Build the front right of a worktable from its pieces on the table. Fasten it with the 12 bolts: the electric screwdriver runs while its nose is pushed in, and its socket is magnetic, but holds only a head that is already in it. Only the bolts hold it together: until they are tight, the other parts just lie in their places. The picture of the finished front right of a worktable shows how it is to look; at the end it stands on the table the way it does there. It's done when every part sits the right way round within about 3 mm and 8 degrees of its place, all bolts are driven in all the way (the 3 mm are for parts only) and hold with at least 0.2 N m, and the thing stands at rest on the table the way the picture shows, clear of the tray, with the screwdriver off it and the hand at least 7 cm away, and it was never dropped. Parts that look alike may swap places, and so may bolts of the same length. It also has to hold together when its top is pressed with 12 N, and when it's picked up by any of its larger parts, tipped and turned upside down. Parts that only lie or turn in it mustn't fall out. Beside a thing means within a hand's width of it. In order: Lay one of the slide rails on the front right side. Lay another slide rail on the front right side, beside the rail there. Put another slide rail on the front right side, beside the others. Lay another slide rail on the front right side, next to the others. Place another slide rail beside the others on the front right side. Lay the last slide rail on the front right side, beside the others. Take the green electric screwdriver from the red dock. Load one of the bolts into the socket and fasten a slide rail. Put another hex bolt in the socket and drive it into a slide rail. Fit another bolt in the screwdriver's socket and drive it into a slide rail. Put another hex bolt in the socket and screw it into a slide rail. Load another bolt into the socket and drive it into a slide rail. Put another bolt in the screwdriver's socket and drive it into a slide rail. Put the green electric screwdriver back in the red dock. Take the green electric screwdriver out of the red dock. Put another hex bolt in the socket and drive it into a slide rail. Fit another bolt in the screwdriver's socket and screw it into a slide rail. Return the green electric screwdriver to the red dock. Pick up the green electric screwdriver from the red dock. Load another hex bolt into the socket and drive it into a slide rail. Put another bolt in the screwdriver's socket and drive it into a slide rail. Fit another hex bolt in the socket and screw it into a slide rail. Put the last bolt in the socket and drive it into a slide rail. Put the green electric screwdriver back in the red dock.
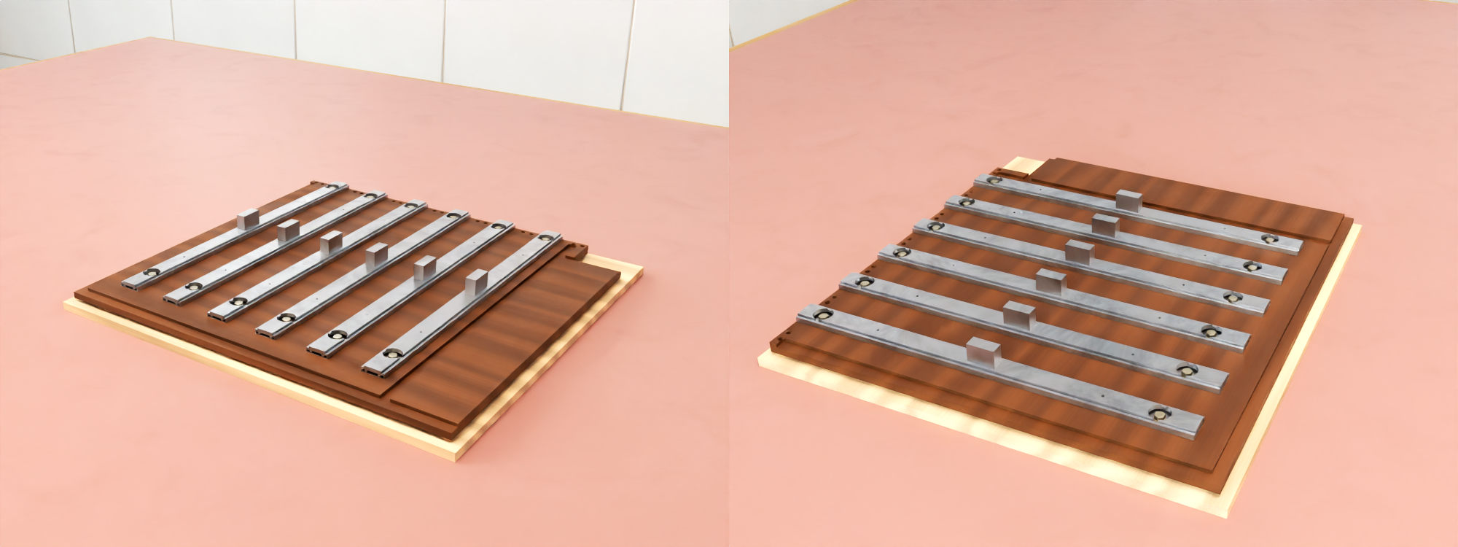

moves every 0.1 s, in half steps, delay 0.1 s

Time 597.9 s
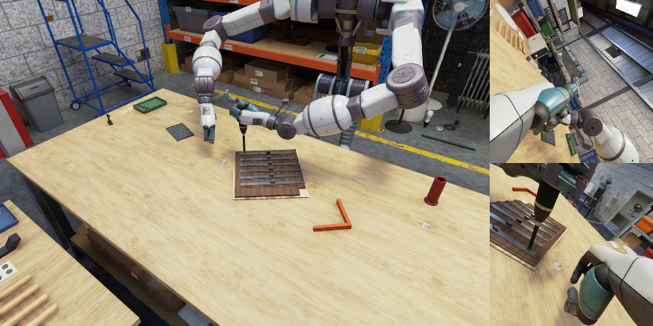C537 R457698554500600500501500400001t524543633i527574635m509554592e459610689 L488652556449487585586498551000t585383598i532438601m507443595e633610494

hold
hold
hold
hold
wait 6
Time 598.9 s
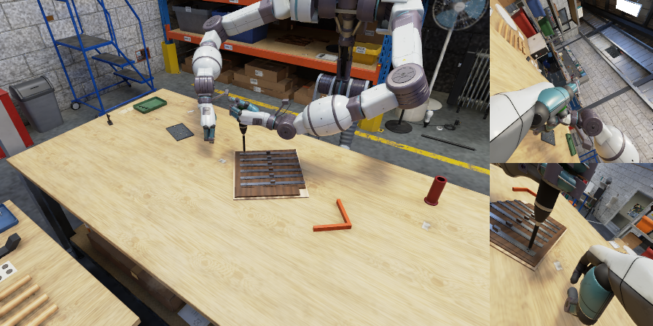C537 R457698554500600500501500400001t524543633i527574635m509554592e459610689 L488652556449487585586498551000t585383598i532438601m507443595e633610494

hold
hold
hold
hold
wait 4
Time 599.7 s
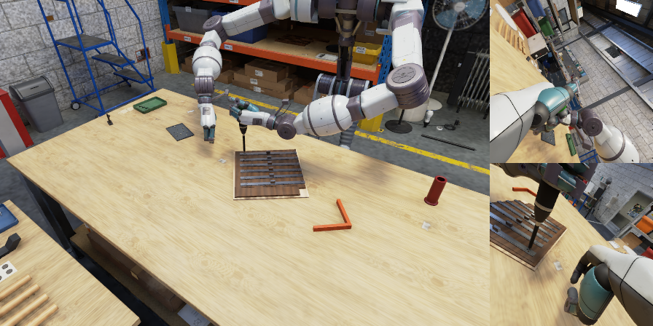C537 R457698554500600500501500400001t524543633i527574635m509554592e459610689 L488652556449487585586498551000t585383598i532438601m507443595e633610494

hold
hold
hold
hold
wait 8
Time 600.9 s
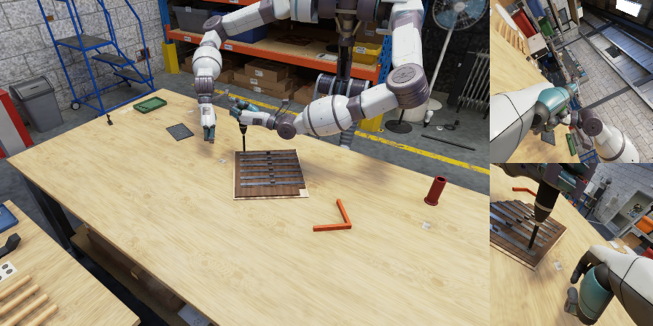C537 R457698554500600500501500400001t524543633i527574635m509554592e459610689 L488652556449487585586498551000t585383598i532438601m507443595e633610494

hold
hold
hold
hold
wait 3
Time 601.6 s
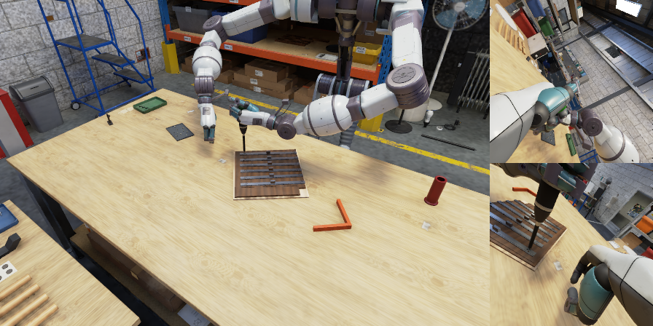C537 R457698554500600500501500400001t524543633i527574635m509554592e459610689 L488652556449487585586498551000t585383598i532438601m507443595e633610494

hold
hold
hold
hold
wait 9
